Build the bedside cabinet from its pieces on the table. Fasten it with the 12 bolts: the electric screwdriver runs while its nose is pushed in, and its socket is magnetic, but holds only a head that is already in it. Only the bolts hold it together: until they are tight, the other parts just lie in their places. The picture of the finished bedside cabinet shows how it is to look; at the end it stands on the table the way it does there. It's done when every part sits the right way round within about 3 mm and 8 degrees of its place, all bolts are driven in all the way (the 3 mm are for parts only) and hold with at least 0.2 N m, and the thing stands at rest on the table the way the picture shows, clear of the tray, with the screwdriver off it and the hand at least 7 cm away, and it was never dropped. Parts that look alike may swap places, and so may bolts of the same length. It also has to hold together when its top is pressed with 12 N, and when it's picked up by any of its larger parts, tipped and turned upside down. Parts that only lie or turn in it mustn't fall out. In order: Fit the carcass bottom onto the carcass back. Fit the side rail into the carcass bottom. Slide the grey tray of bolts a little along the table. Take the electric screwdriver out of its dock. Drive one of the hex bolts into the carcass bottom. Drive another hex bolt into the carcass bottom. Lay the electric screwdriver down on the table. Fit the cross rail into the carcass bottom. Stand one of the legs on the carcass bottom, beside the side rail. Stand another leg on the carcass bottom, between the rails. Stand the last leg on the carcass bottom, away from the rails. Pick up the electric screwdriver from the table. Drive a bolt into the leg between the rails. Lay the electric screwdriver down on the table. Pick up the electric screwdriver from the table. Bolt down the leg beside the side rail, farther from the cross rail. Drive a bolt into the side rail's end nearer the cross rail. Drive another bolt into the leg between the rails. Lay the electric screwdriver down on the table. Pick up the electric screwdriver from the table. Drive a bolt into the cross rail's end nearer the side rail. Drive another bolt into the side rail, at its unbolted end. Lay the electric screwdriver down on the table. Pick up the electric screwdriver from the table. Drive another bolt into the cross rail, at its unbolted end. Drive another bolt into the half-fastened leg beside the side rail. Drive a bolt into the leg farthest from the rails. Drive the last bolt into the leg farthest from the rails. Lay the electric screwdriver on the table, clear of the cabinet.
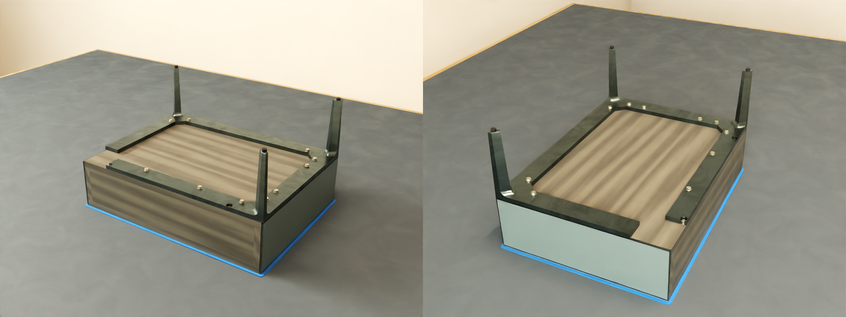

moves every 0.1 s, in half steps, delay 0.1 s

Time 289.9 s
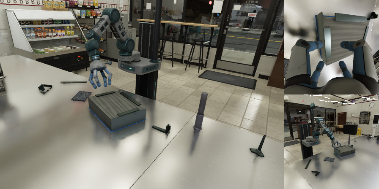C525 R442614534529587460479465409079t500450658i549500658m500549658r451500658e447511606

hold
hold
R497498499
R496498500
R496500502
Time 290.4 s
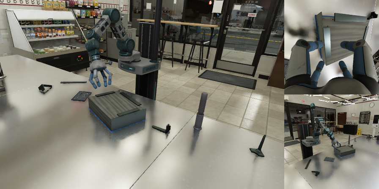C525 R442614533529587460478465409079t500450658i549500658m500549658r451500658e447511606

R500500500 B500500500
R502508499
R502522499e502522499
R500532500e503534501
R500528500e502532504
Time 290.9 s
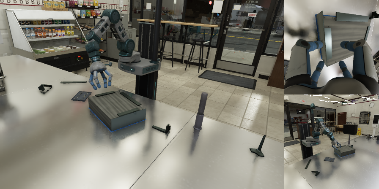C525 R442618533529587460478465409079t500450658i549500658m500549658r451500658e447515606

R502512499
hold
hold
hold
hold
hold
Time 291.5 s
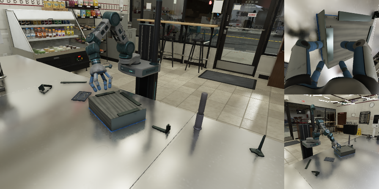C525 R442620533529587460478465409079t500450658i549500658m500549658r451500658e447517606

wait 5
R504498500
R513492498497500499500
R529486495494502496500
R544482489491502496500
R563476482487502493500
R580468476485502492500
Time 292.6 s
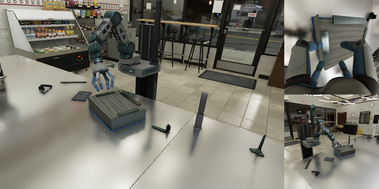C525 R448617532531584456477462411079t500450658i549500658m500549658r451500658e450515607

R589466476484504490500
R591468477484504490500
R594470478481504489500
R597474479481504489500
R599476480481502489500
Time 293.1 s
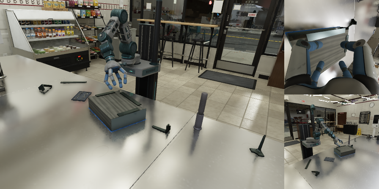C525 R471609525535574443470451418079t500450658i549500658m500549658r451500658e462512609

R600478477481502489500
R598482476481504489500
R598488476481504489500
R597492474481502489500
R592494474481502489500
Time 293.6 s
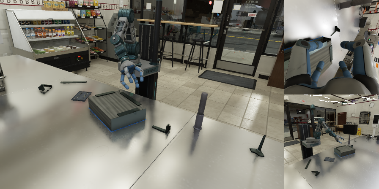C525 R498603518540559430463441428079t500450658i549500658m500549658r451500658e475511607

R592492474481504489500
R596490477481504489500
R596494477481504489500
R594502473481504489500
R596508473481504489500
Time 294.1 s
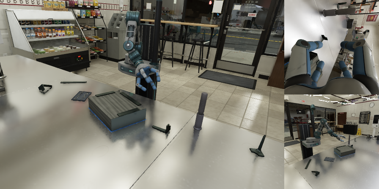C525 R526601510543541419454433441079t500450658i549500658m500549658r451500658e491516597

R600508473482502491500
R602512472481502489500
R599516471481504489500
R598522473481504489500
R601522474481504489500
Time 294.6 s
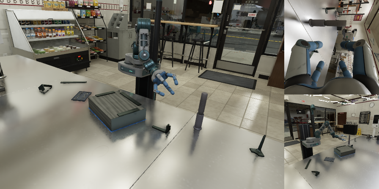C525 R552604501544523413446429454079t500450658i549500658m500549658r451500658e512529588

R599526475481504489500
R598528476482504491500
R585528478485504492500
R568526480487504493500
R543520483490502494500
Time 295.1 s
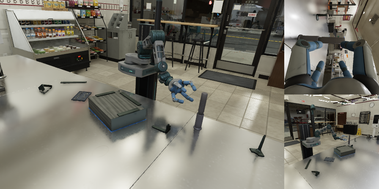C525 R576609495544506410439428466079t500450658i549500658m500549658r451500658e531544587

R523512488494502496500
R508504494
R504500498
hold
hold
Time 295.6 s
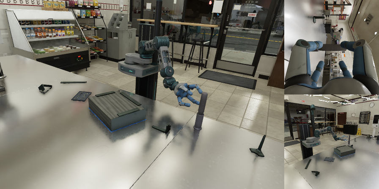C525 R583612492543500410437429470079t500450658i549500658m500549658r451500658e537552588

hold
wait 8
R499498498t500498500i502500500m500502500r498500500
R503498492
R505496484m500502500
R512496470
